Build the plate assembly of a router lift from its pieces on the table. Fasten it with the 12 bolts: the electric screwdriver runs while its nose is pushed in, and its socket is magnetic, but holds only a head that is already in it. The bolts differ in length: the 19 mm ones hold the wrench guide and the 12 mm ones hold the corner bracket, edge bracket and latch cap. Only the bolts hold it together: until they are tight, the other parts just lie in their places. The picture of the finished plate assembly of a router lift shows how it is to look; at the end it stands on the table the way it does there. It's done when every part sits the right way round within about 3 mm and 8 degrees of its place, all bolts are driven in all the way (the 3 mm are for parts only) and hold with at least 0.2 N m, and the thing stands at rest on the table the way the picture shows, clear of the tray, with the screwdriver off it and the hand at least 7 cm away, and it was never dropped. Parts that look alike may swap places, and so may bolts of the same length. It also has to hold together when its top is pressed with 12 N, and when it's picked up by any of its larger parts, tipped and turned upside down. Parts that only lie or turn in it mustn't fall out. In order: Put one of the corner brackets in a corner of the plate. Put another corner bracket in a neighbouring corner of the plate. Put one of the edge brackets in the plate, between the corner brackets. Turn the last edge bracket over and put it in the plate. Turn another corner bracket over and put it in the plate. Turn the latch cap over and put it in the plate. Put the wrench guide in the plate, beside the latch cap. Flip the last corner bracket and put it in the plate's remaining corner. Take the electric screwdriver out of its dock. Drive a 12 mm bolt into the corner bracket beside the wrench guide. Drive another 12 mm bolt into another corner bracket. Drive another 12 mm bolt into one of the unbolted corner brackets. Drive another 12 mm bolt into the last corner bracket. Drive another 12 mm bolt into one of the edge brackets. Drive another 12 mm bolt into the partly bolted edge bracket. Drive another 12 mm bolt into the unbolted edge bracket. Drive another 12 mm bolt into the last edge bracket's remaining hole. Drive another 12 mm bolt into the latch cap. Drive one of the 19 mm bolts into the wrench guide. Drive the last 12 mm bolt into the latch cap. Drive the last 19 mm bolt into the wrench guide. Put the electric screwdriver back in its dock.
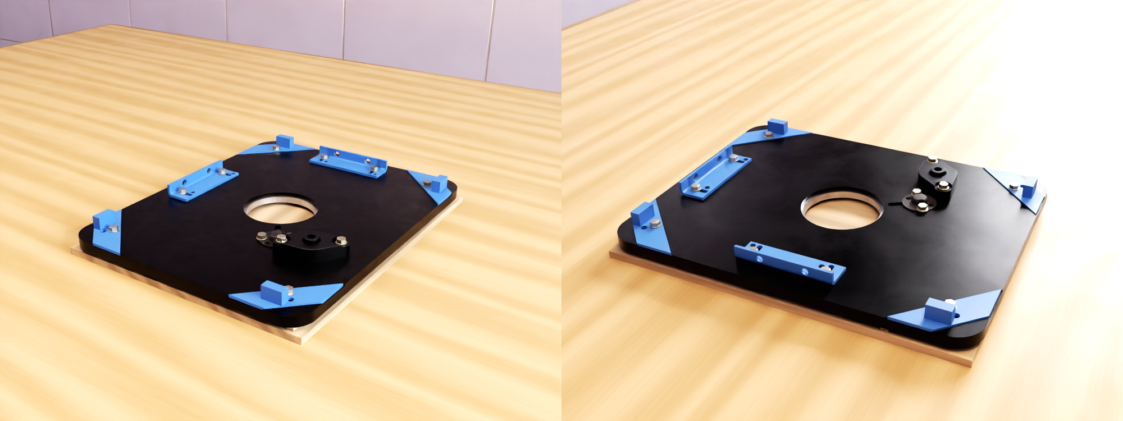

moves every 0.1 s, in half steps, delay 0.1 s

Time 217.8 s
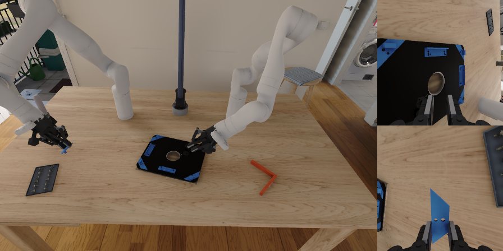C540 R376667410551586497414550497021e373541453 L511663409428569511434428523018e592543440

R609490485503504470500 L502492462490512537500
R609490487503504470500 L503492464490512537500
R611490489503504468500 L503494466488510537500
R611488489503504470500 L503494466488508537500
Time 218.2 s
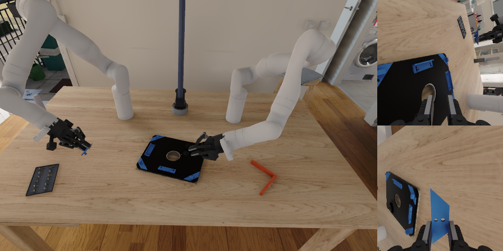C540 R399665407568573498427568501021e373543449 L511661401414550513457416534018e610558430

R611488489505504469500 L503492464488508537500
R609488489505504469500 L504492463486508538500
R607490488505504469500 L506494463486506538500
R607490488503504470500 L507494465486504538500
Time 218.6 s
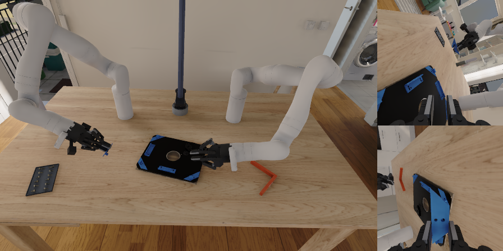C540 R423662404582557499443582505021e372547444 L512659394405527515482413545018e622577423

R609492487503502470500 L503492468486504538500
R609494485505502469500e501546450 L489490469486504538500
R611494483505502471500 L473490474487502533500
R613492487505502471500 L455490490492502521500
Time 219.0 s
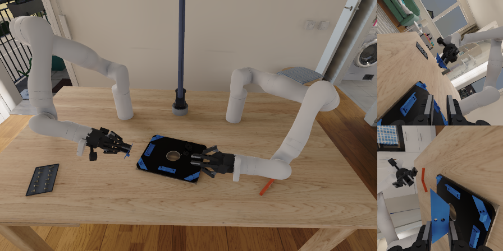C540 R449660401593536500464593510021e373558432 L511657386401501516508417555018e629603416

R614490491505502469500 L448492501497500510500
R610488491505502469500 L458496504
R606488490507502471500 L478502502
R599488486505502473500 L488500501
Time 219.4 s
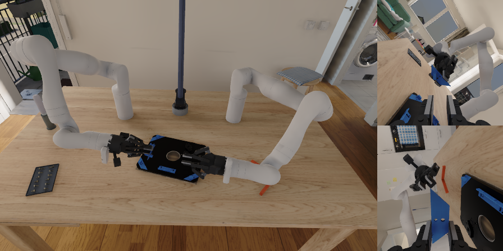C540 R469658399598518500482597513021e374568424 L503656387401497516512419557018e626607414

R587488488504502476500 L492502503
R566490492504502482500
R544496496503502488500
R526498497
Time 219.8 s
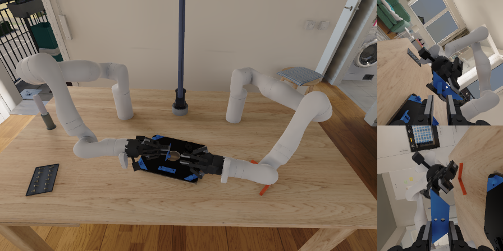C540 R486655397600503500497599517021e378580415 L502656387401497516512418557018e625607413

R514498499500500496500 L500500500
R508498499
R506502499502500498500
R504500500
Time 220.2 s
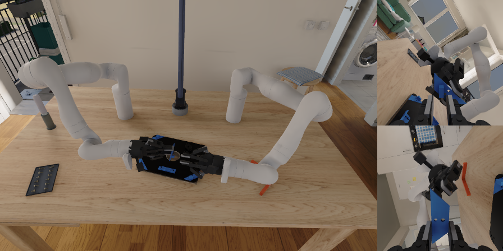C540 R489655397600500500500599517021e379583413 L502656387401497516512418556018e625607413

hold
hold
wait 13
L498500500
L488498503
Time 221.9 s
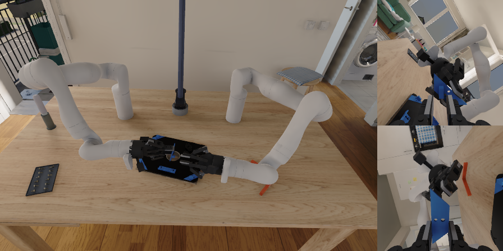C540 R489655397600500500500598518021e379583413 L502656387401497516512418557018e625607413

L480498506
L476498506
L480500504
L482498504
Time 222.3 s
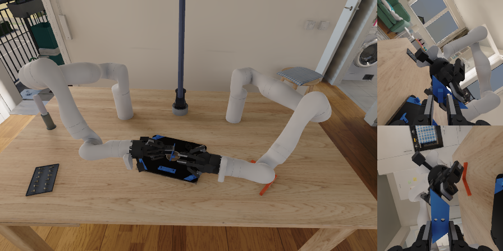C540 R489655397600500500500598518021e379583413 L499656388401497516512418556018e624607412

L486498503
L492498503
L494500503
L496500502502500500500
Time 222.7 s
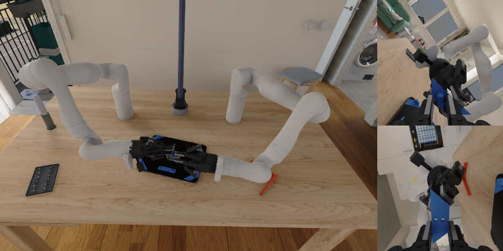C540 R489655397600500500500598518021e379583413 L496656388401497516512418557018e622608412

L496500500
L496500500
hold
L500500500500500500482
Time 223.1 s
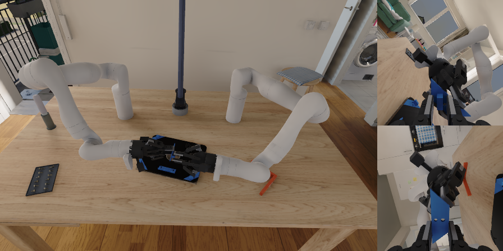C540 R489655397600500500500598518021e379583413 L495656389401497516512418556018e622608411

hold
hold
L500500500
hold
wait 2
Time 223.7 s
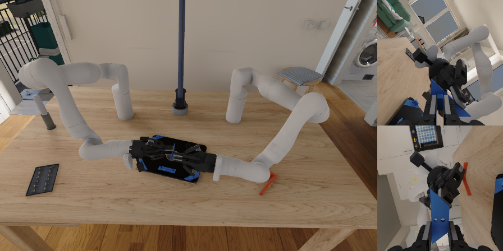C540 R489655397600500500500598518021e379583413 L495656389401497516512418556007e622608411

hold
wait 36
R500500500498500500514
R500500500498500500511
hold
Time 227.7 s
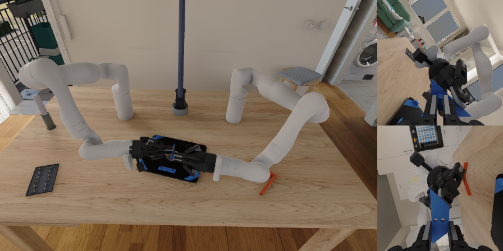C540 R489655397600500500500598517021e379584413 L495656389401497516512418556007e622608411

hold
hold
hold
R490500501 L510500497
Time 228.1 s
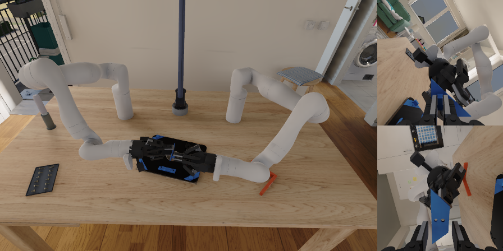C540 R489655397600500500500599517032e379583413 L495656389401497516512418556007e622608411

R474500501 L525502494
R446500499504504502524 L542504498499500492500
R421496498506506501500 L549506511502500482500
R403496495512512503500 L543506526503500472500
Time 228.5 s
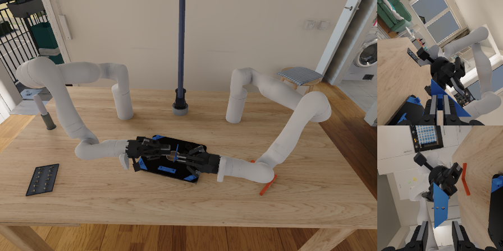C540 R481655397600500498500598518040e373581416 L501656389401500516509417556007e625602414

R403494493520520504500 L533510533504498463500
R409492495524526504500 L520508540506498461500
R413488496524528502500 L520508538506496459500
R416484500524528502500 L520510536504496459500
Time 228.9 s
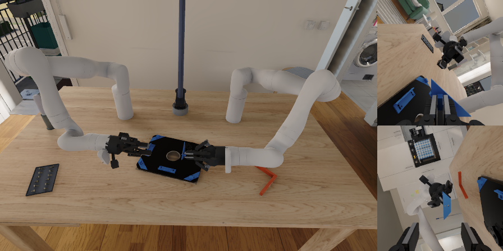C540 R464654396599504486501595530056e364576424 L506658395403521515490416553007e625585420

R420476508526528501500 L518506536504498461500
R421470512526530499500 L517508534504496461500
R415462512524530498500 L518508536504496459500
R411454513522530498500 L518508536504494459500
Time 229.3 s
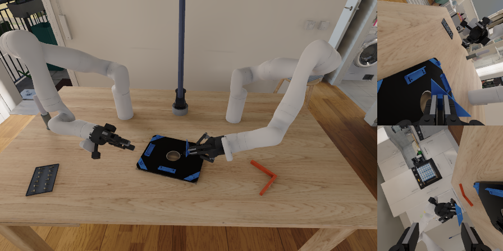C540 R444648397593509463510587548056e355562441 L511660403414549513462421548007e612558431

R417444518522530496500 L518508536502494462500
R422438522522530494500 L518512536502494462500
R420436522522528494500 L518512536502492460500
R418432524519528492500 L519510534502490460500
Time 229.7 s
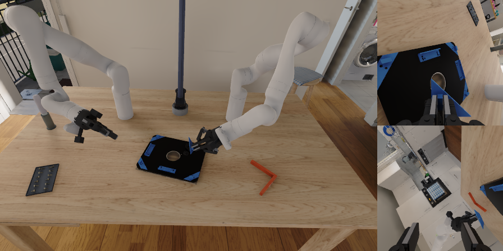C540 R428638401584514448523579557056e355550455 L514662410428568511442432545007e601545439

R422430526519528492500 L519510534500490460500
R426428527517528490500 L520510536500492462500
R433426531515528490500 L519508534500492462500e404456566
R435430532515526490500 L519508534498490462500e398464568
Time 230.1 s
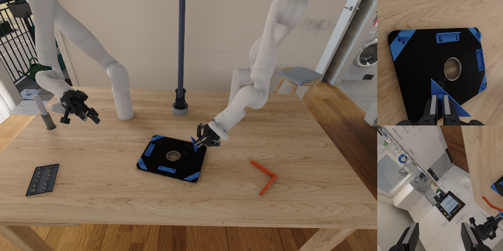C540 R412624406572517433540569561056e366533477 L518664417449585508423450539007e584533452

R437434534513524491500 L517506534497490464500e404470568
R437438534511524491500 L515506535497492466500e416480562
R437442534511524491500 L517506531497492466500e423486558
R437446534509522491500 L517506531499490468500e427492553
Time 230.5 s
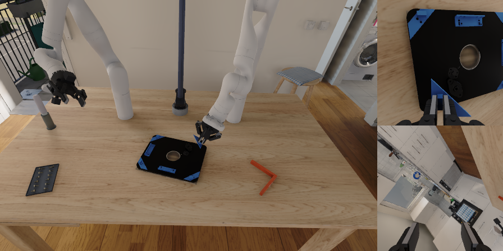C540 R398610413559520422556559558056e383523493 L522666424470595504410471534007e565527465

R435446538509524489500 L517516529497490468500
R432444545511528487500 L517538531497492466500
R429446551511530487500 L515558527497494470500
R425452555509530485500 L510564517498496482500
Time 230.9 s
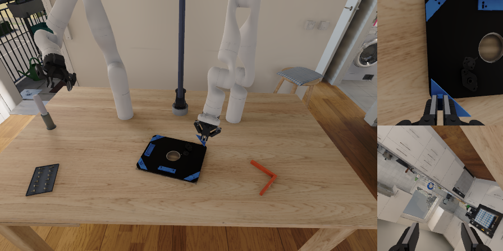C540 R382596423543523413573549549056e401519503 L526671431495600500404495527007e547528473

R425462557508532483500 L505558510499498492500
R425472559508532483500 L501544506
R426484563506532483500 L498526500
R422500566504532483500 L498516500
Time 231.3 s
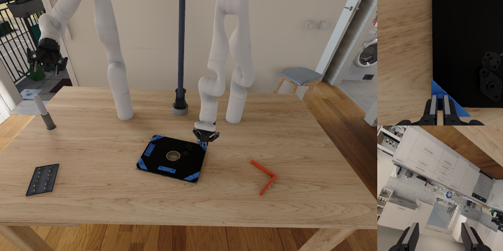C540 R367589436524525406587536532056e407519505 L526682433500600499403500525007e541532467

R424518570504532483500 L498510500
R429536571502532484500 L500506502
R434550571500530484500 L500502502
R438564566501526486500
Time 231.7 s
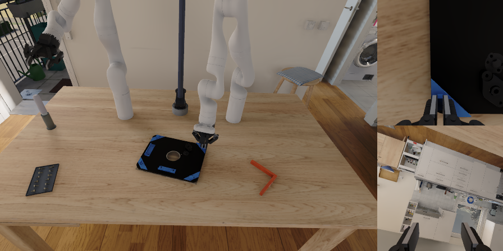C540 R353592449507525403596526514056e402519506 L526684433500600500403500525007e540533466

R444576562501524486500
R449582559501522488500
R453586559499520488500
R457590558499520490500
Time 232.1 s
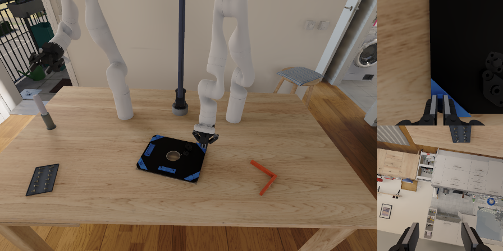C540 R341607462492525404599517496056e382523509 L526684433500600500403500525007e540533466

R459592556499518490500e389556555
R462592548499516492500
R462594544499516492500
R464596542497516492500
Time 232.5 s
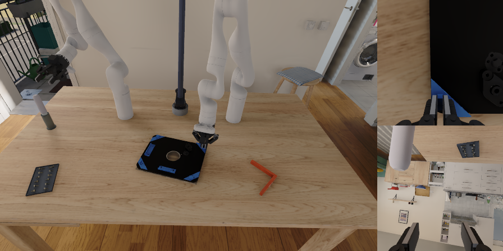C540 R332626474481525405598510483056e358534520 L526684433500600500403500525007e540533466

R466598543497516492500
R470598541499514492500
R471598533499512494500
R469594515497512494500
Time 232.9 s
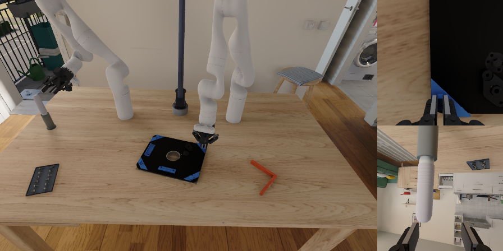C540 R325646483472524407596504472056e338553532 L526684433500600500403500525007e540533466

R469580489498512496500
R472556457500508498500
R476534440
R480518444
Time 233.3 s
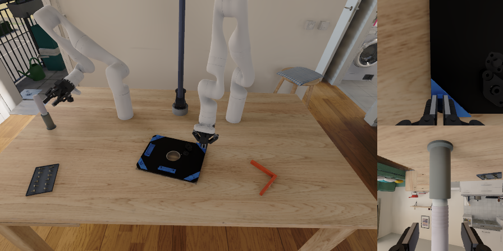C540 R319663481467524409594501466056e326570536 L526684433500600500403500525007e540533466

R486508459
R491504471
R494502480
R495500486
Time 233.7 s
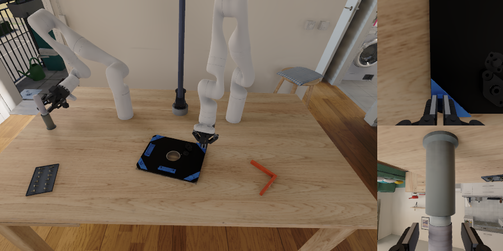C540 R316666472467524409594501466056e323572529 L526684433500600500403500526007e540533466

R497498492
R498500496
hold
hold
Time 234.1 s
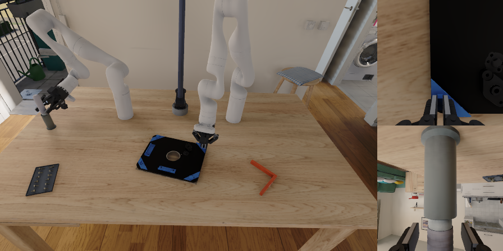C540 R315666470466524409594501466056e322572528 L526684433500600500403500525007e540533466

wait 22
R500500500500500500460
R500500500500500500460 L500502500502500498500
R500500500500500500460 L500504500503500494500
R500500500500500500462 L498504500505500491500
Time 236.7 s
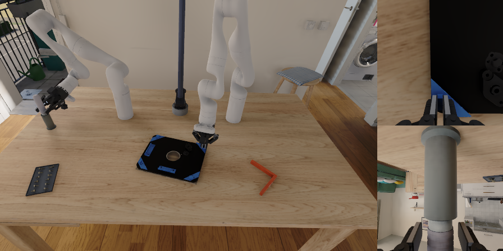C540 R315666470466524409594501466038e322572528 L526684433501600500403501525007e540533466

L498502500503500492500
L500502500503500494500
L500504500
hold
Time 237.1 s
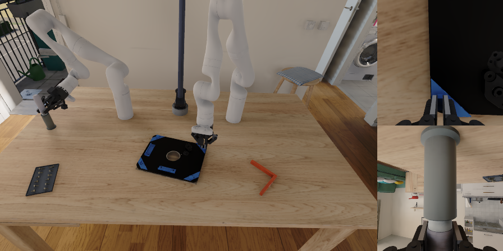C540 R315666470466524409594501466029e322572528 L526685433506600503403505526007e535535466

L498502500
L498500498500500502500
L500500498498500504500
L502500498497500506500
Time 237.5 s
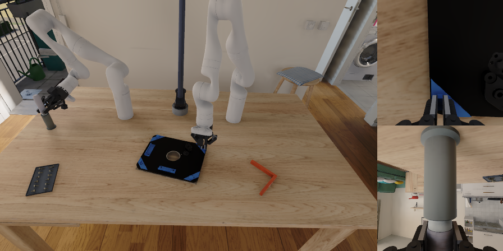C540 R315666470466524409594501466029e322572528 L526685433506600503403505526007e535536465

L502500500495500507500
L502500502497500506500
L502502502498500504500
L502502500498500504500
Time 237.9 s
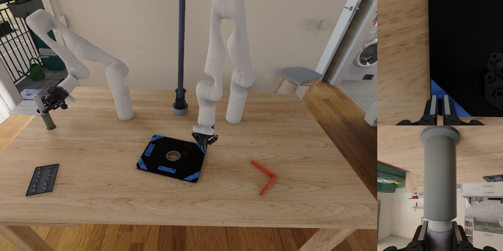C540 R315666470466524409594501466029e322572528 L526685433502600500403501526007e538534465

hold
hold
hold
hold
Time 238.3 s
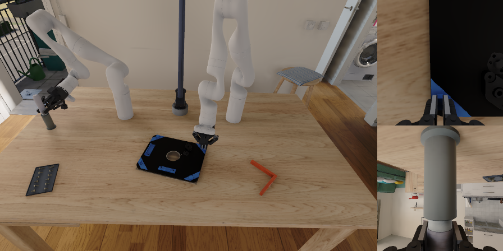C540 R315666470466524409594501466029e322572528 L526685433500600499403500526007e540534464

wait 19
L500502500500500500514
L500502500500500500511
hold
L500500500
R498494500 L500492500
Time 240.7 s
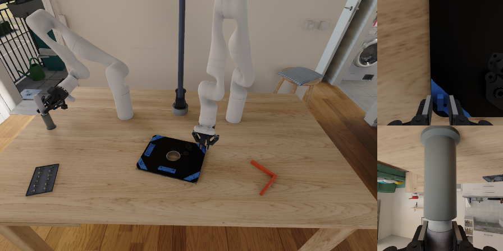C540 R315666470466524409594501466029e322572528 L526686433500600499403500526018e540534464

R500482500 L498478498
R500468500500500500500 L496454496
R500456500 L493426495
R502442498 L487408491500504498540
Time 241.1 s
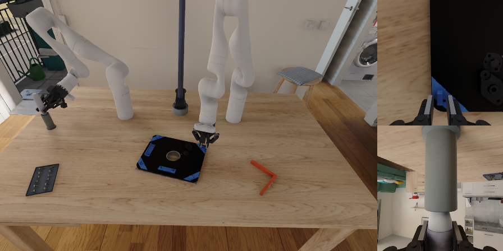C540 R315663470466524409594500465029e324569527 L526681432500600499403500525018e542532468

R502422498 L472400483502506498500
R502408498 L459402474502508498500e516484543
R502398498 L450404465502510500500
R509398489500496500500 L448408463502512500500
